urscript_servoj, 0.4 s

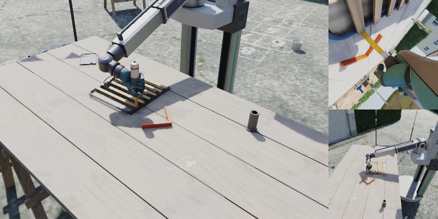R joints -8 73 290 73 -87 152, 770 320 127, 43 89 -13, -87 37 -31, 0, tips 37 65 102, 19 31 73, 6 29 74, -8 26 69, -21 27 70. Torso joints 691. Base. Camera 1573 1208 853, -61 -56 -56, -68 73 1
servoj([-0.1404, 1.2666, 0.290, 1.2746, -1.5251, 2.6576])
rq_move(255)
set_thumb([0.037, 0.065, 0.102])
set_index([0.019, 0.031, 0.073])
set_middle([0.006, 0.029, 0.074])
set_ring([-0.008, 0.026, 0.069])
set_little([-0.021, 0.027, 0.070])
set_torso([0.691])
set_base([0.000, 0.000, 0.0000])

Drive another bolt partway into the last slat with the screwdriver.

servoj([-0.1414, 1.2654, 0.286, 1.2716, -1.5236, 2.6540])
set_thumb([0.034, 0.068, 0.100])
set_index([0.020, 0.030, 0.065])
set_middle([0.006, 0.030, 0.073])
set_ring([-0.009, 0.029, 0.053])
set_little([-0.017, 0.028, 0.053])
set_base([0.000, 0.000, -0.0001])
